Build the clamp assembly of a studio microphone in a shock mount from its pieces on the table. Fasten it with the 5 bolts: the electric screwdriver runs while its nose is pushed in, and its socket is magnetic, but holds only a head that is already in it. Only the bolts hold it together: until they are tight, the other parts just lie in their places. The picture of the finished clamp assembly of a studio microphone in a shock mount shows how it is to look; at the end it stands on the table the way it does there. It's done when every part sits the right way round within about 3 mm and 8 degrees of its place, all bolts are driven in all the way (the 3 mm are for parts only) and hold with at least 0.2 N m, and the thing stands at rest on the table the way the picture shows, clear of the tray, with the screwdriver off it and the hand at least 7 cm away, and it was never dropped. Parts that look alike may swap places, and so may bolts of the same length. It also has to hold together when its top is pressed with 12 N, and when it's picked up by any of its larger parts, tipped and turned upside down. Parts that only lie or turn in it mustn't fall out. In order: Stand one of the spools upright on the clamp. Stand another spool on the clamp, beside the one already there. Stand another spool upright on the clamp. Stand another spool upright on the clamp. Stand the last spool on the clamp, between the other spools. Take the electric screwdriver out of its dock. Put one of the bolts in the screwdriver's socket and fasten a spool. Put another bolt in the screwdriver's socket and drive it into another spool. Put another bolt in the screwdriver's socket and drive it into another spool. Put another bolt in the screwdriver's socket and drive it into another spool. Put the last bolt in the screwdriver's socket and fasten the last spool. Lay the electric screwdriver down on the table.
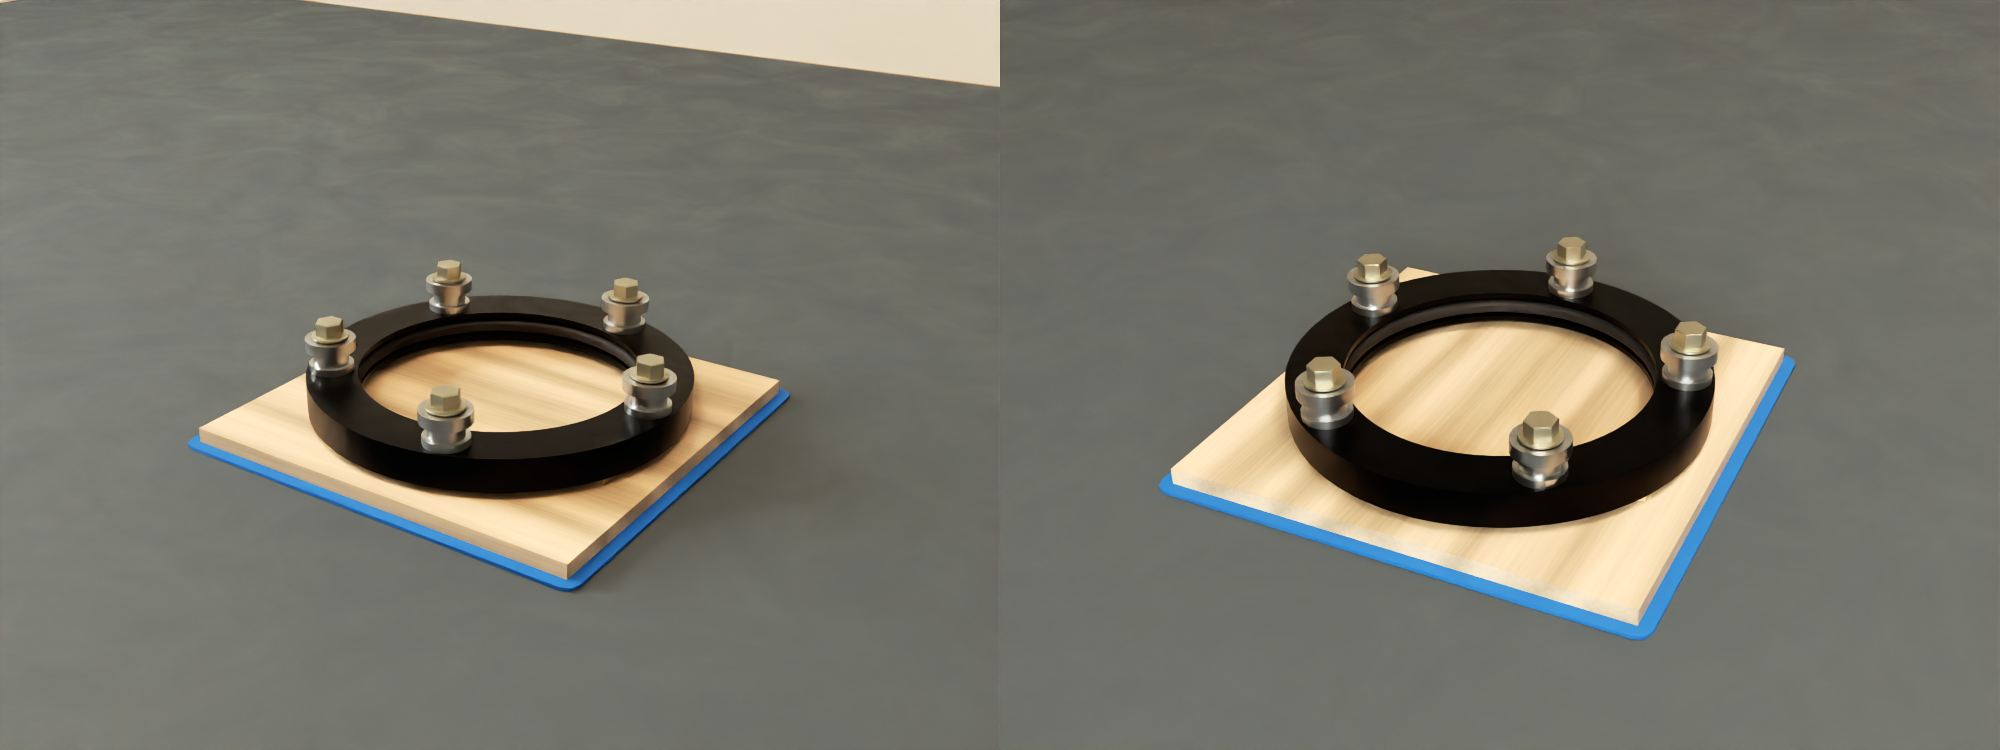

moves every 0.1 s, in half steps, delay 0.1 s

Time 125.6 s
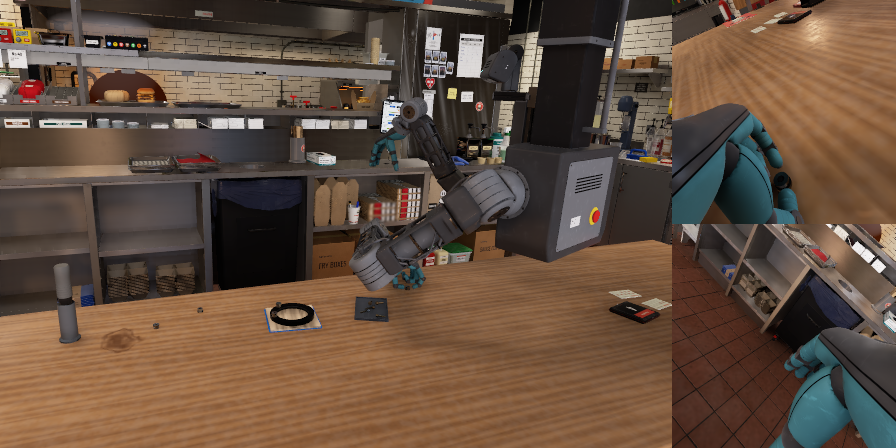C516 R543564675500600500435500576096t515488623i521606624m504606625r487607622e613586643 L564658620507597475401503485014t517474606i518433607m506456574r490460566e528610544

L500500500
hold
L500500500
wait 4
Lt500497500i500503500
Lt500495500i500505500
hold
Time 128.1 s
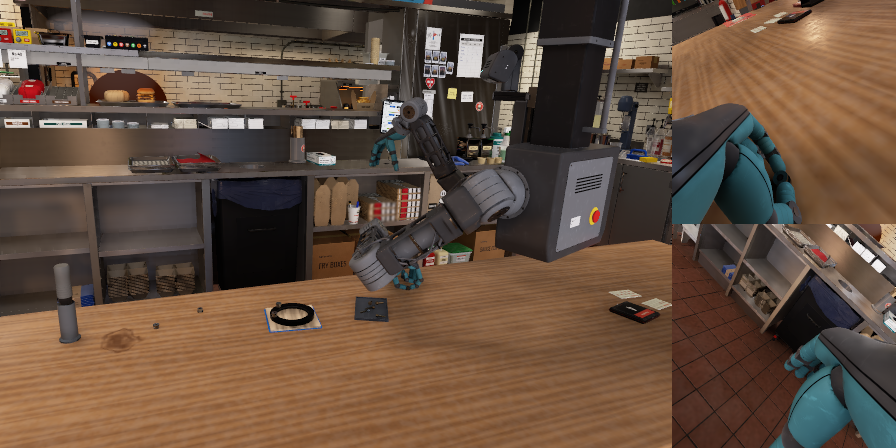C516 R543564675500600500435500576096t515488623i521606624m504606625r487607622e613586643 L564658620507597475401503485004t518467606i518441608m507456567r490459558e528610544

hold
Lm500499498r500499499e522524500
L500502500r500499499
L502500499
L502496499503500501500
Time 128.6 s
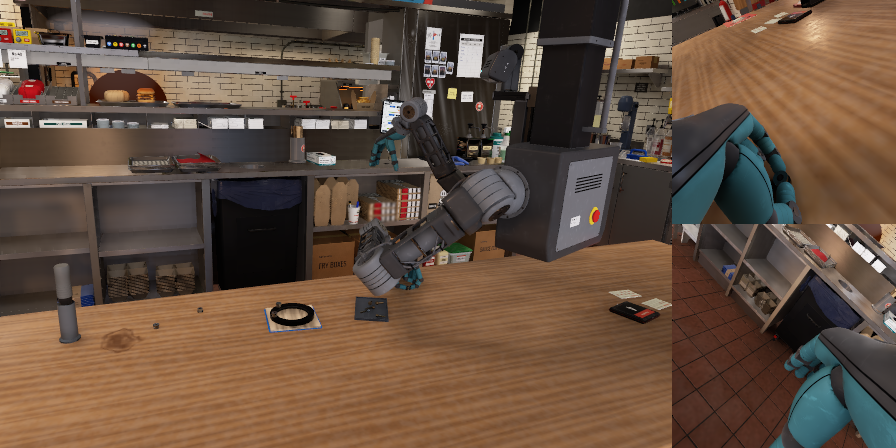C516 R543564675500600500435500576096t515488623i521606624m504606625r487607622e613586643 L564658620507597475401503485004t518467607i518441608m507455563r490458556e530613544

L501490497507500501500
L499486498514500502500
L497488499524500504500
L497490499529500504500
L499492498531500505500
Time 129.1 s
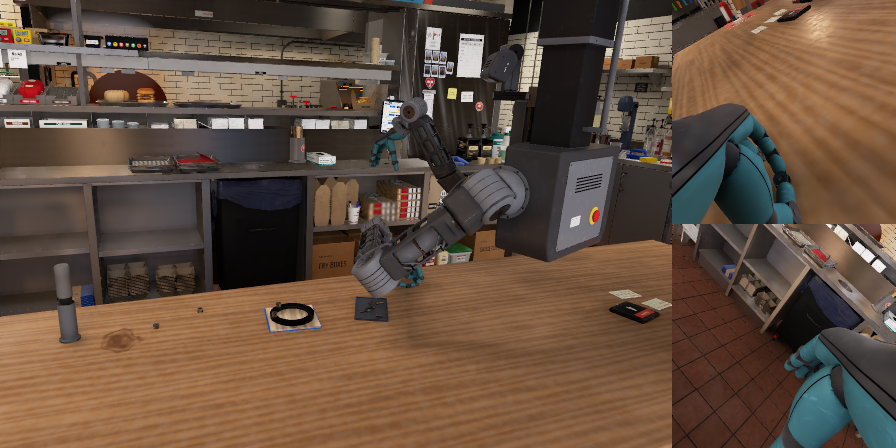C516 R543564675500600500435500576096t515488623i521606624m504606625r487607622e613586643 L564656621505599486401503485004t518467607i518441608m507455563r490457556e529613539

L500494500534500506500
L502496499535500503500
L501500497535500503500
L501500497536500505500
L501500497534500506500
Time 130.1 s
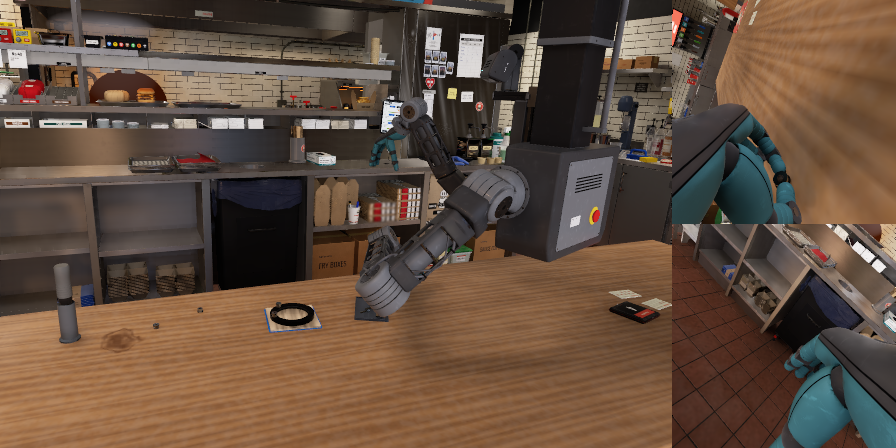C516 R543564675500600500435500576096t515488623i521606624m504606625r487607622e613586643 L563654623496587548401503487004t518467607i518441608m507455563r490457556e531612511

L502500499535500503500
L502502499535502503500
L499506498534500506500
L499506498531500505500
L500506500526500503500
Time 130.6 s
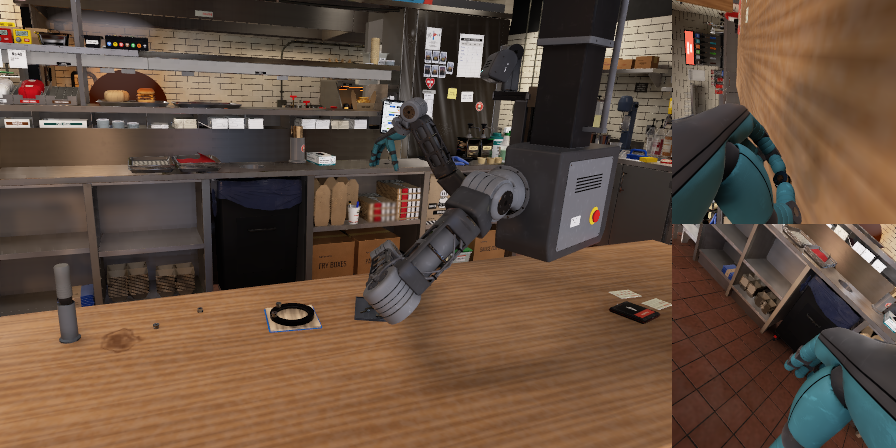C516 R543564675500600500435500576096t515488623i521606624m504606625r487607622e613586643 L563654623493567574401502488004t518467607i518441608m507455563r490457556e535610499

L498506501520500504500
L500504500512500503500
hold
hold
L498500501
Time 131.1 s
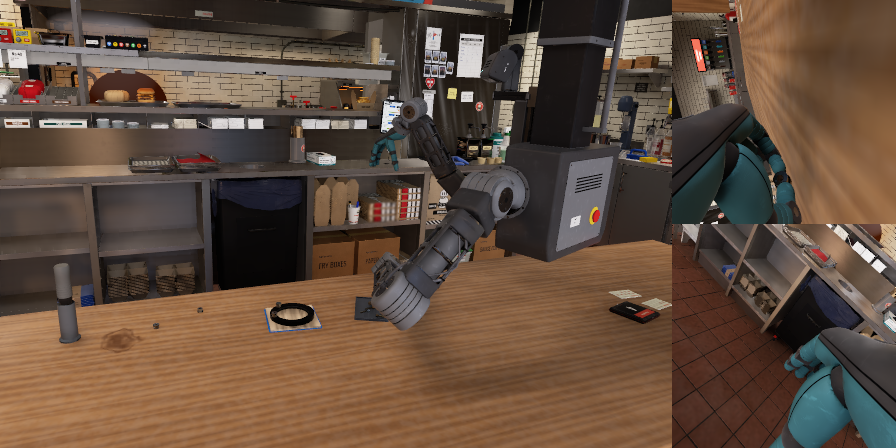C516 R543564675500600500435500576096t515488623i521606624m504606625r487607622e613586643 L563654623492555583401502489004t518467607i518441608m507455563r490457556e539611495

hold
L500500500
hold
L500502500
L500504500
L500506500
L500508500
L500508500
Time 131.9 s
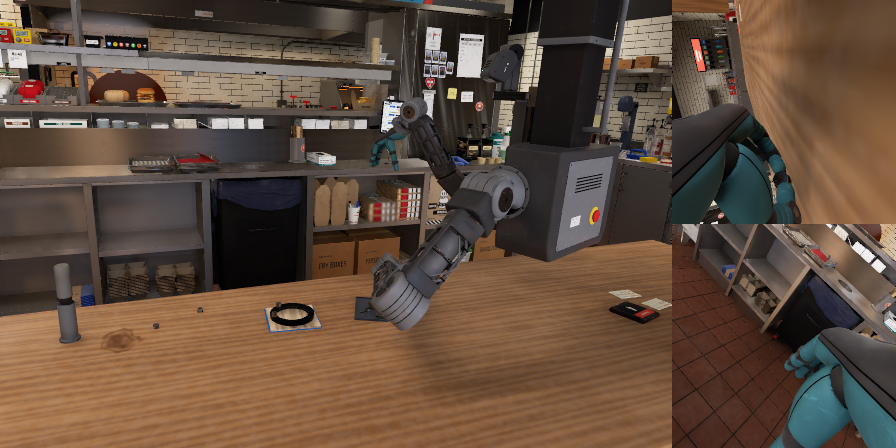C516 R543564675500600500435500576096t515488623i521606624m504606625r487607622e613586643 L563655623492555583401502489004t518467607i518441608m507455563r490457556e539612495

L500506500t499494497
L500500500
hold
hold
hold
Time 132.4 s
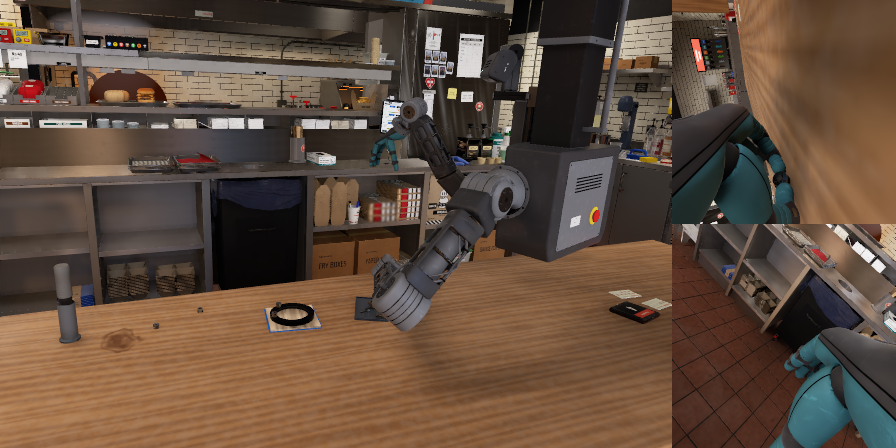C516 R543564675500600500435500576096t515488623i521606624m504606625r487607622e613586643 L563656623492555583401502489004t517467607i518441608m507455563r490457556e539612495

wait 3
Lt500496498i501505497
Lt500499500i500501500
Lt500502500i500498500
Lt500504500i500496500
Lt500507500i499492500m500500501r500500501
Li499493500m500501505r500501505
Lt500502500m500501506r500503506
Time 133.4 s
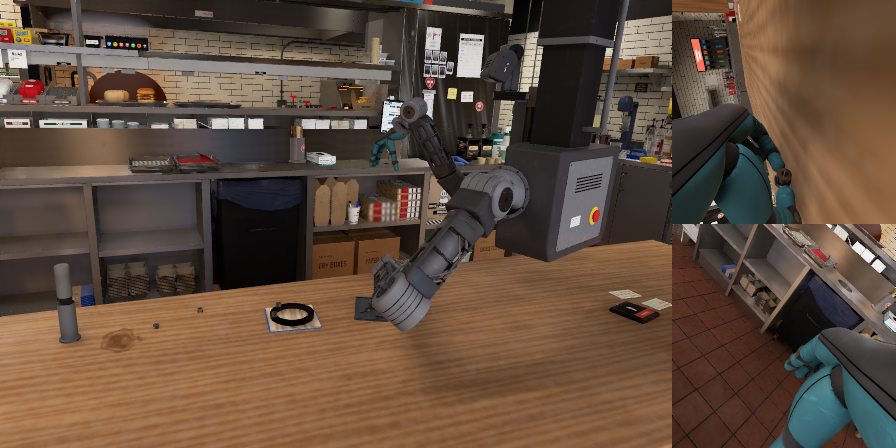C516 R543564675500600500435500576096t515488623i521606624m504606625r487607622e613586643 L563656623492555583401502489013t517473607i518435608m507455563r490457556e539612495

Li500498499m500500506r500502507
Lm500500506r500501505
Lm500500505r500500504
hold
hold
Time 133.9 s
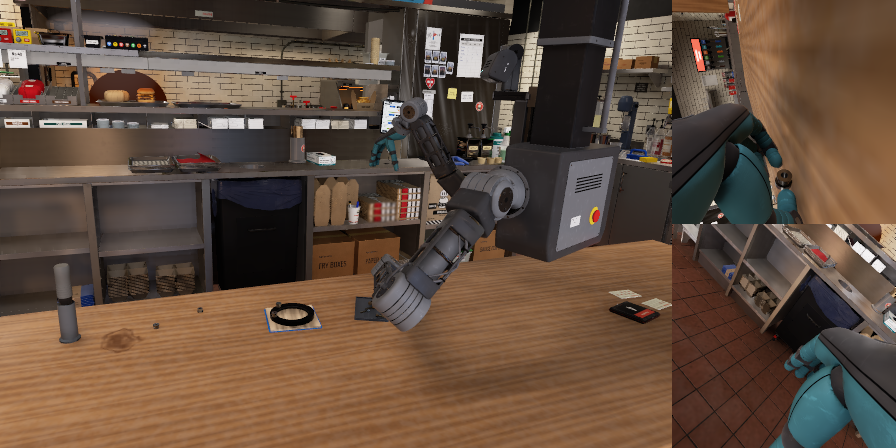C516 R543564675500600500435500576096t515488623i521606624m504606625r487607622e613586643 L563656623492555583401502489014t517474607i517432607m507456572r490460565e539612495

hold
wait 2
L500498500495500498500
L500498500488500497500
L498496501479500497500
L500494500471500496500
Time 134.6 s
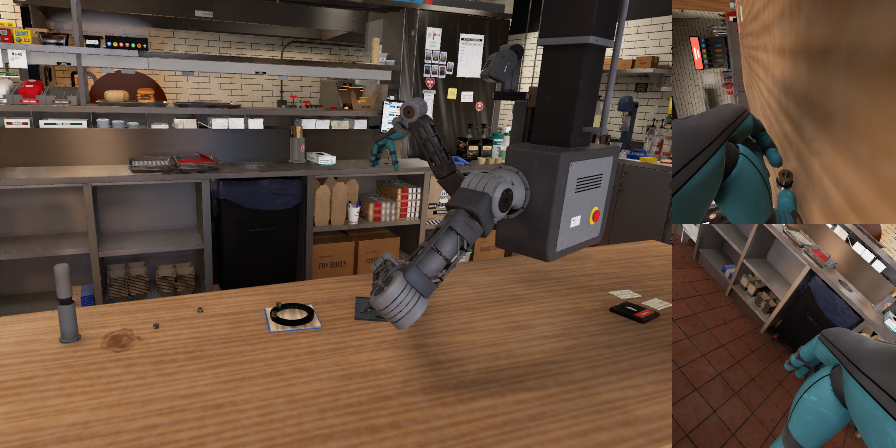C516 R543564675500600500435500576096t515488623i521606624m504606625r487607622e613586643 L563656623492560579401502489014t517474607i517432607m507456574r490460566e538612496

L499492503469500495500
L499494503466500494500
L501496502464500495500
L501496502464500495500
L499496503464500495500
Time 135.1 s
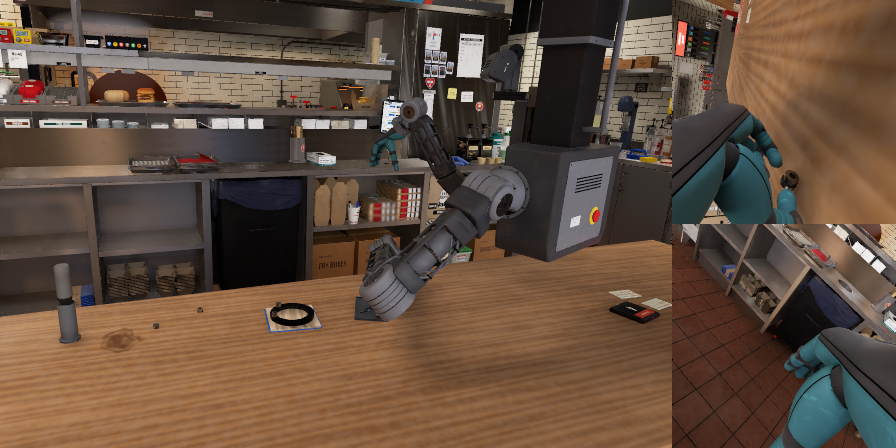C516 R543564675500600500435500576096t515488623i521606624m504606625r487607622e613586643 L563655623496584554401503487014t517474607i517432607m507456574r490460566e532611508

L499496503464500495500
L501498502464500495500
L501500502464500495500
L501500502464500495500
L501500502464500495500
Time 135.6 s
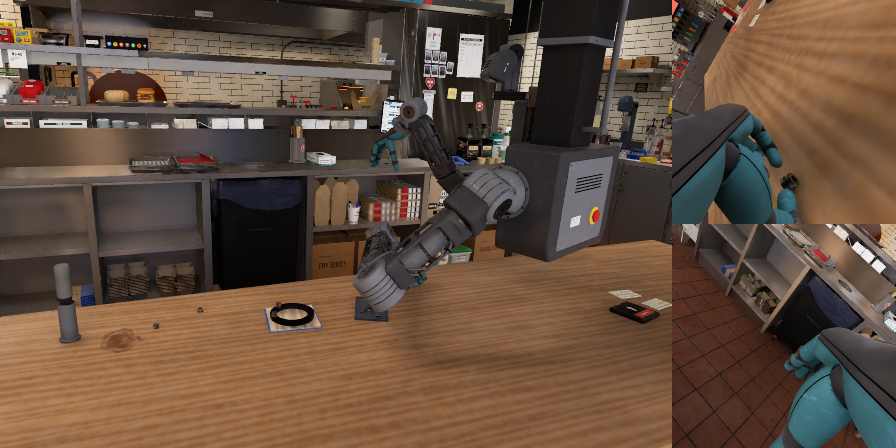C516 R543564675500600500435500576096t515488623i521606624m504606625r487607622e613586643 L563655622499596527401503486014t517474607i517432607m507456574r490460566e529613520

L501500502464500495500
L501500502464500495500
L501500502464500495500
L500500504466500494500
L499498507466500494500
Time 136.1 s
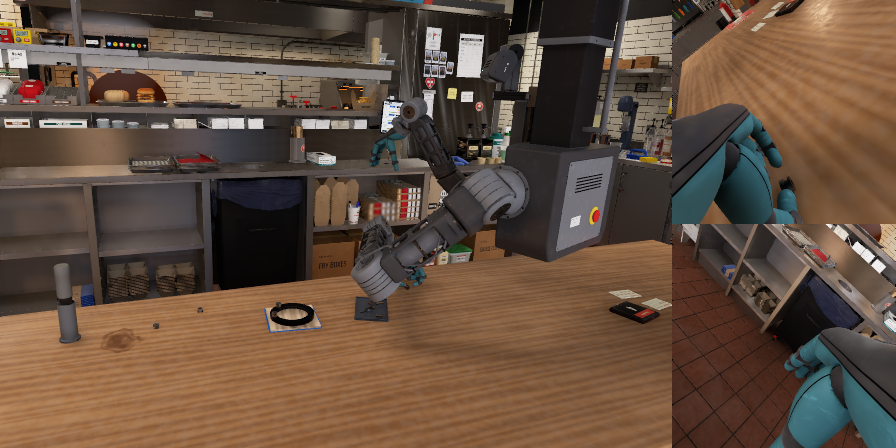C516 R543564675500600500435500576096t515488623i521606624m504606625r487607622e613586643 L564656621504600493401503485014t517474607i517432607m507456574r490460566e529613535

L501498511466500494500
L502498513469500495500
L502498513474500497500
L502500508481500498500
L500500504
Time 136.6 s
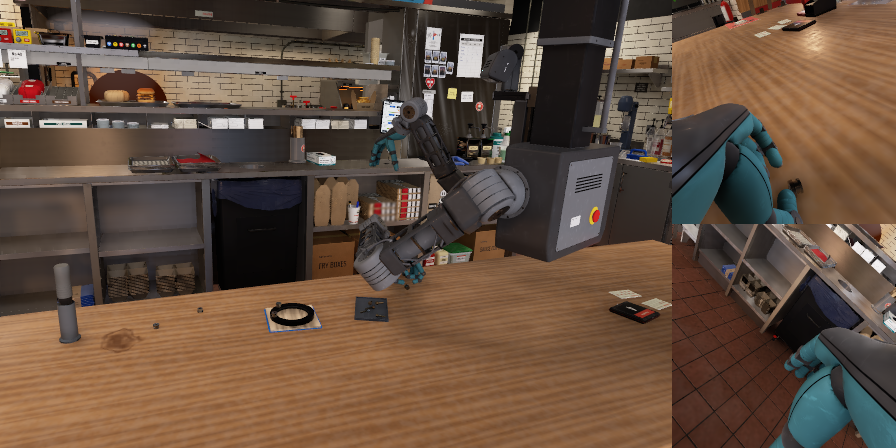C516 R543564675500600500435500576096t515488623i521606624m504606625r487607622e613586643 L564655623509594466401504484014t517474607i517432607m507456574r490460566e531612550

L500500500496500500500
hold
hold
hold
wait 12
L499502498500498500500
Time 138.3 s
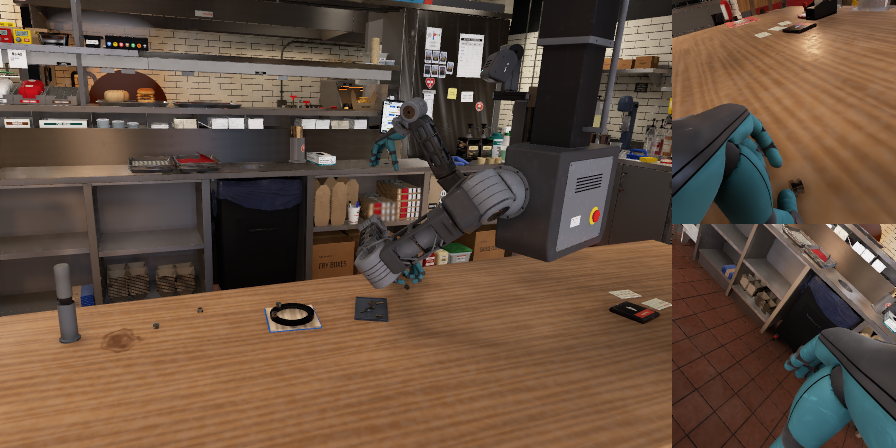C516 R543564675500600500435500576096t515488623i521606624m504606625r487607622e613586643 L564655623509592463401503484014t517474607i517432607m507456574r490460566e531612552

L497502495500494500500
L496502491500492500500
L496502491500492500500
L497502493500492500500
L498504496500494500500
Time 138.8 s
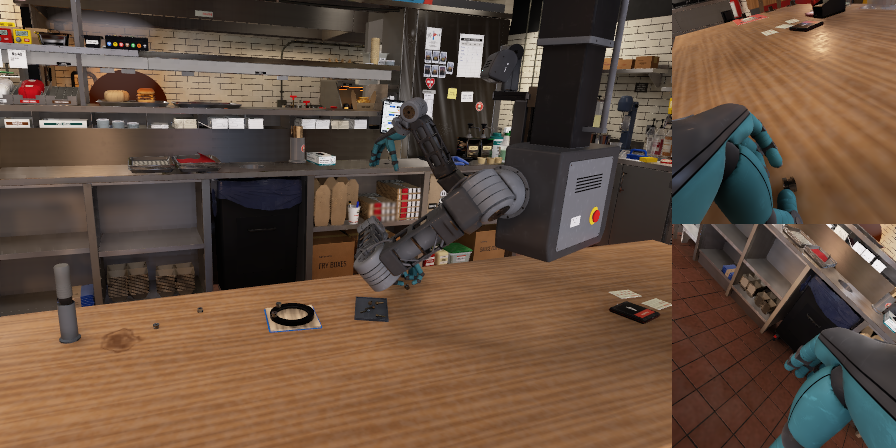C516 R543564675500600500435500576096t515488623i521606624m504606625r487607622e613586643 L563655621511592463402503479014t517474607i517432607m507456574r490460566e531612549

L499508498
L500510500
L500510500
L500508500
L501506502
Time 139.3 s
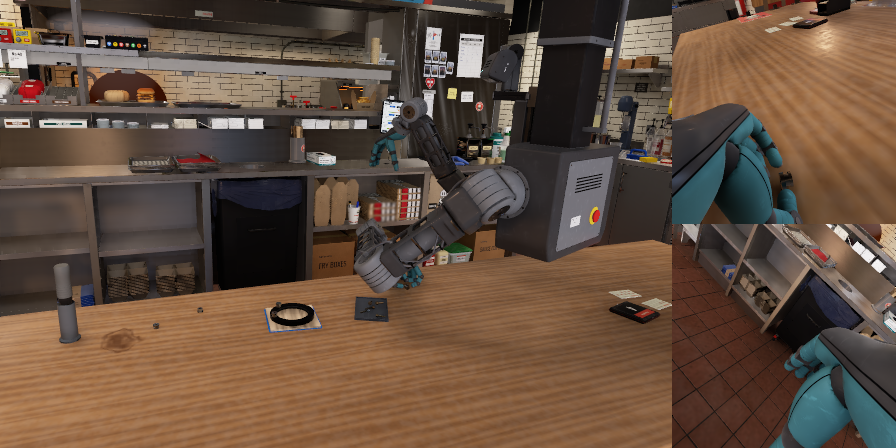C516 R543564675500600500435500576096t515488623i521606624m504606625r487607622e613586643 L563657621512592464403503477014t517474607i517432607m507456574r490460566e531613548

L501506502
L501506502
L500500500
hold
hold
L500500500
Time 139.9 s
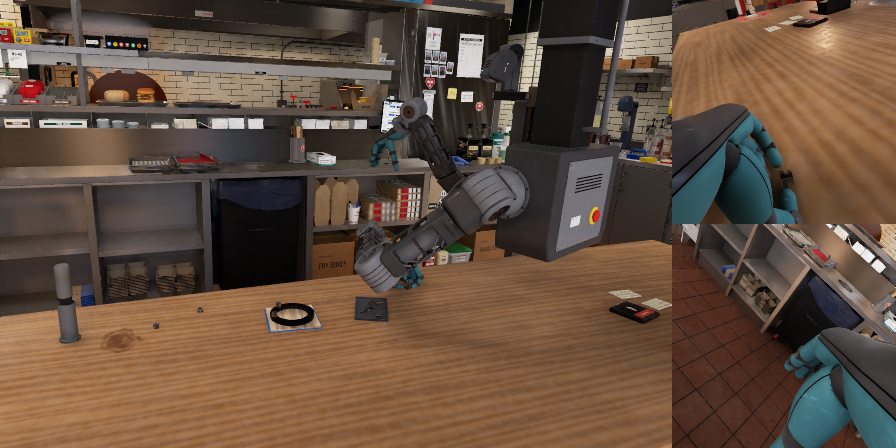C516 R543564675500600500435500576096t515488623i521606624m504606625r487607622e613586643 L563658621511592464403503477014t517474607i517432607m507456574r490460566e531613548

hold
Lt500501499
Lt500497499i500503500
Lt500498499i500502499
Lt500496499i500503499m500500498r500500498
Lt501494498i501505498m500500497r500500497
Lt501495499m500500497r500500497
Lt501496499i501504499m500500497r500500497
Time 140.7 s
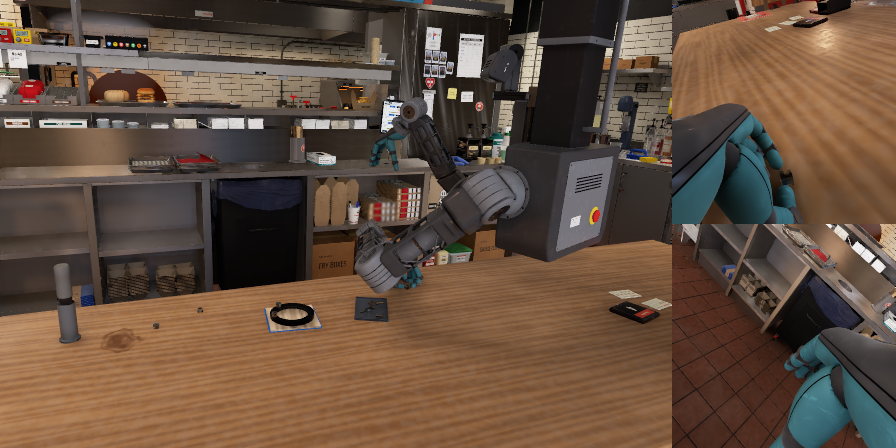C516 R543564675500600500435500576096t515488623i521606624m504606625r487607622e613586643 L563658621512592464403503477008t517469605i518436606m507456572r490460564e531613548

Lt500497500i500503500m500500497r500500497
Lm500500497r500500497
L500502500t500496499i500503499m500500497r500500497
Li501504499m500500497r500499497
Lt501496499i501505499m500500497
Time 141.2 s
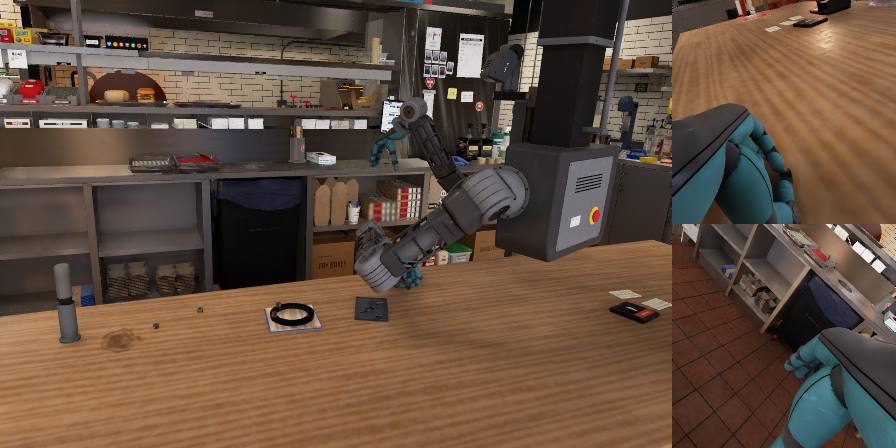C516 R543564675500600500435500576096t515488623i521606624m504606625r487607622e613586643 L563658621512592464403503477003t518466605i518439606m507456567r490460559e531613548

Lm500500497r500499498
Lt500495499m500499498r500499498
Lr500499499
Lt500495498r500498499
hold
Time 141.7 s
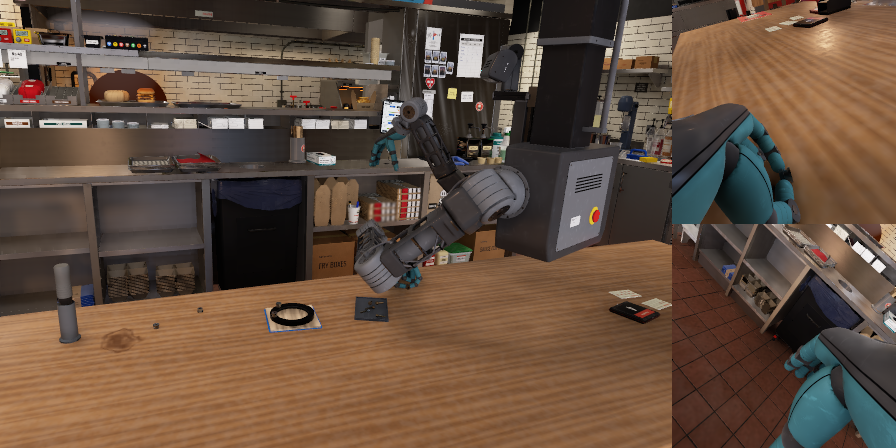C516 R543564675500600500435500576096t515488623i521606624m504606625r487607622e613586643 L563658621512592464403503477003t517465605i519440607m507455563r490458556e531613548

hold
Le517518498
Li501505498
hold
hold
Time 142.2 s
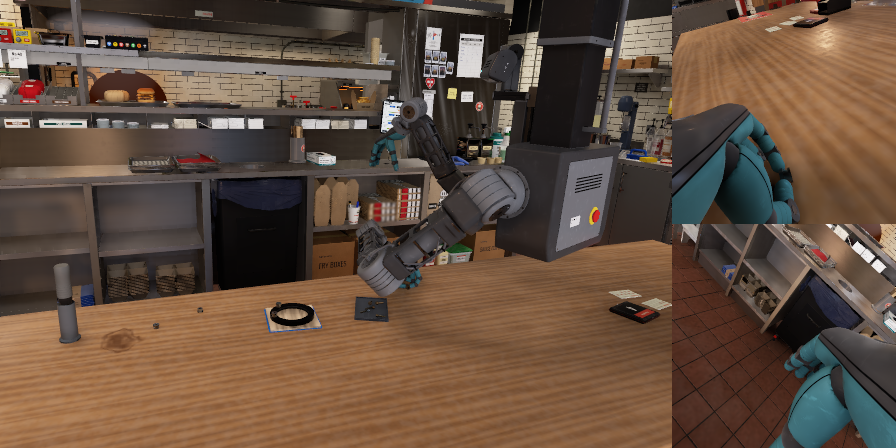C516 R543564675500600500435500576096t515488623i521606624m504606625r487607622e613586643 L563658621512592464403503477003t517465605i519439607m507455563r490456555e533615548

hold
Li500505498
hold
hold
hold
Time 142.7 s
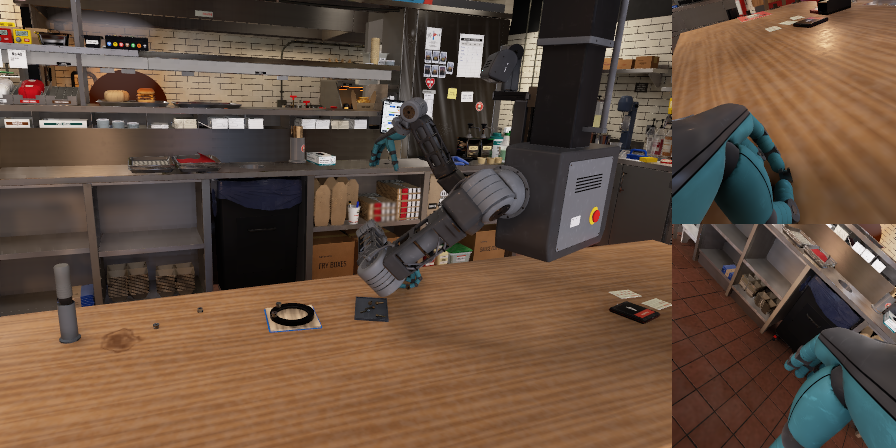C516 R543564675500600500435500576096t515488623i521606624m504606625r487607622e613586643 L563658621512592464403503477003t517465605i518440607m507455563r490456555e533615548

hold
hold
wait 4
Lt501495499
hold
hold
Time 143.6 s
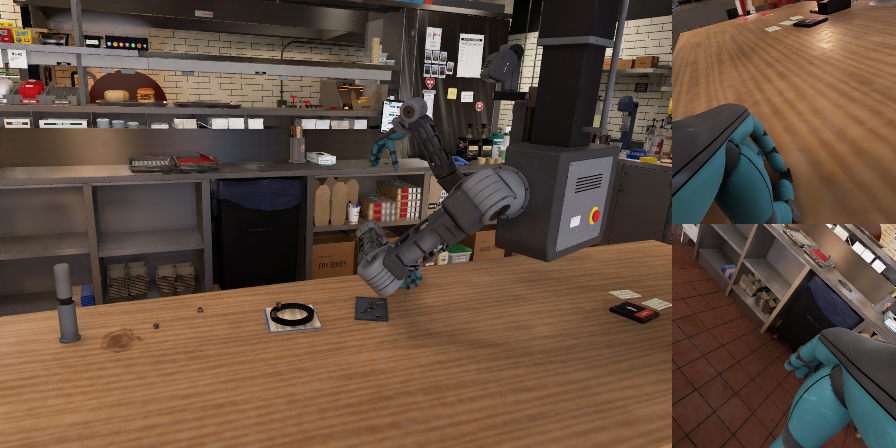C516 R543564675500600500435500576096t515488623i521606624m504606625r487607622e613586643 L563658621512592464403503477003t518465605i518440607m507455563r490456555e533615548

Lt501495498
L502498499502500499500
L502492499
L502486504505498497500
L501480511511494495500
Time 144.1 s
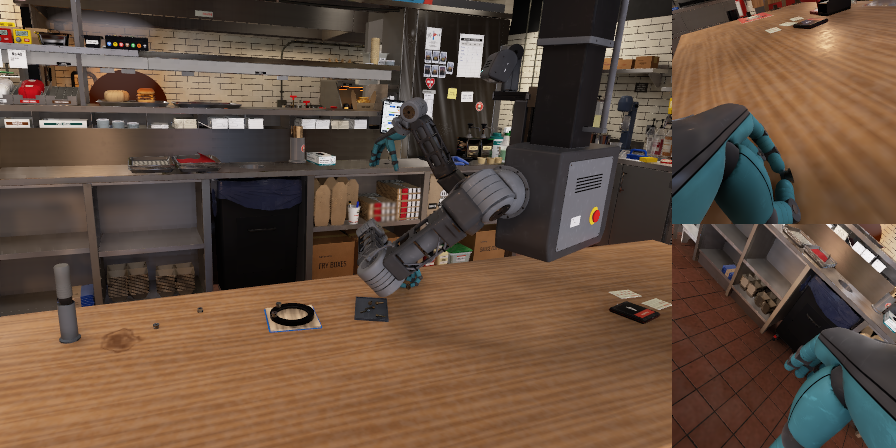C516 R543564675500600500435500576096t515488623i521606624m504606625r487607622e613586643 L563657621512593465403504477003t518465606i518440607m507455563r490456555e533615548

L502480517519490493500i501506498
L502484521526488490500
L500490522531486490500i501506497
L495492522531484490500
L487492520531482491500
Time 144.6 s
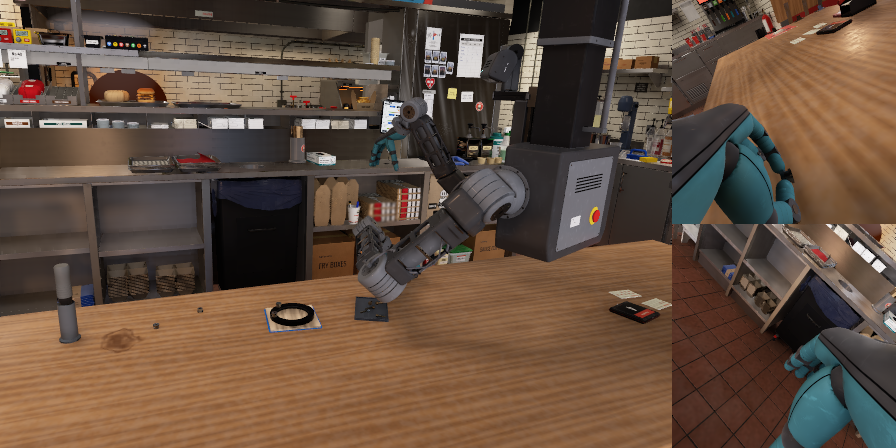C516 R543564675500600500435500576096t515488623i521606624m504606625r487607622e613586643 L564653628522597488407518469003t518465606i518440607m507455563r490456555e533617542

L480494519530482494500
L476494514530480497500
L472494511530478499500
L464494509530478501500
L455496504528476502500
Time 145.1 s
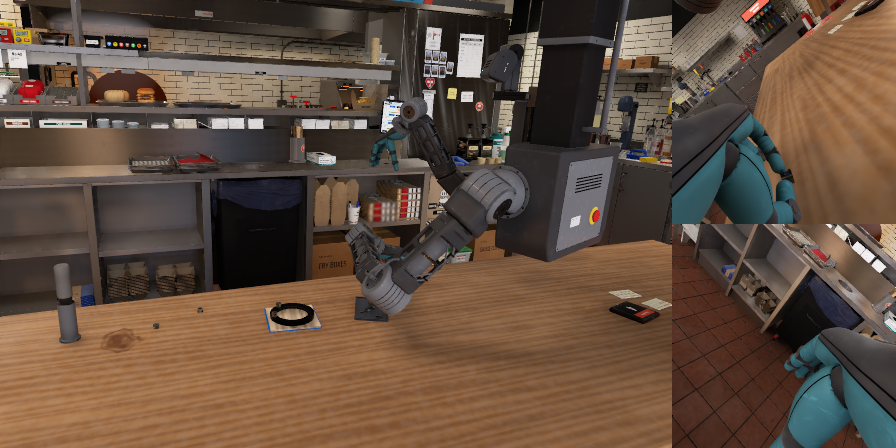C516 R543564675500600500435500576096t515488623i521606624m504606625r487607622e613586643 L558651633525595520414531459003t518465606i518440607m507455563r490456555e535620531

L447496497525476506500
L441496489524474508500
L437496484523474511500
L435498480522474514500
L431498476520474515500
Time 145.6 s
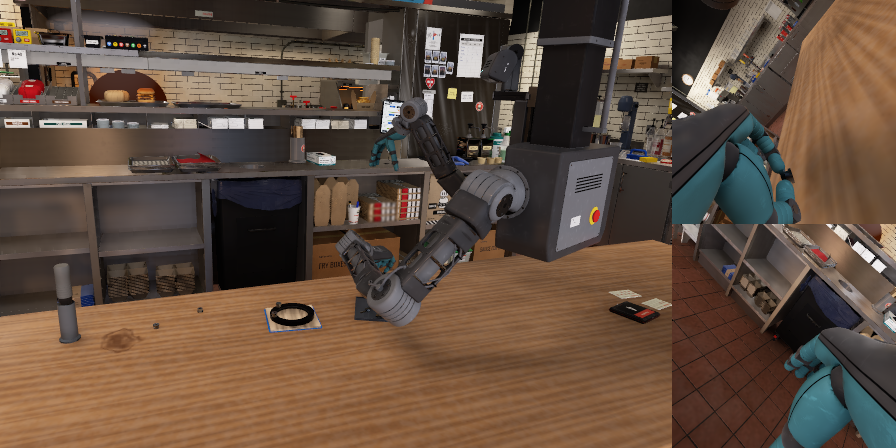C516 R543564675500600500435500576096t515488623i521606624m504606625r487607622e613586643 L541649632511588546423536448003t518465606i518440607m507455563r490456555e538620516

L430498470517472516500
L428498462516472519500
L429498454512474521500
L427500451510474522500
L426500449509474522500
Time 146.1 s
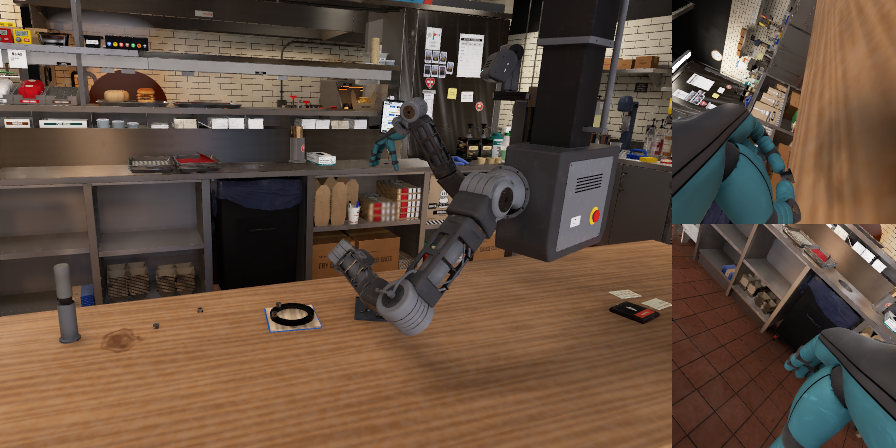C516 R543564675500600500435500576096t515488623i521606624m504606625r487607622e613586643 L521648622483580558432533434003t518465606i518440607m507455563r490456555e542617499

L428500444507476523500e518476445
L433498439505476524500
L435500431503478525500
L438502428501480524500
L441502429499480525500
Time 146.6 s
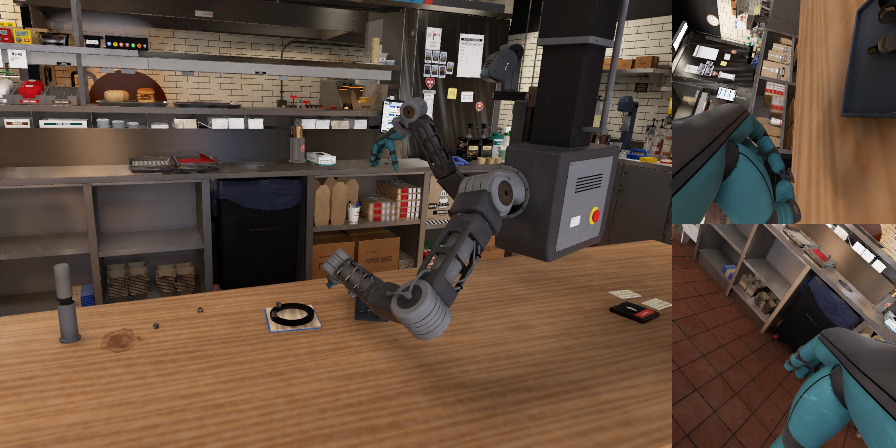C516 R543564675500600500435500576096t515488623i521606624m504606625r487607622e613586643 L501648605453570555442522422003t518465606i518440607m507455563r490456555e548611484

L443502428499480525500
L443504428497480526500t500494497
L444508425497480526500
L446508426496482524500
L452506430493484523500
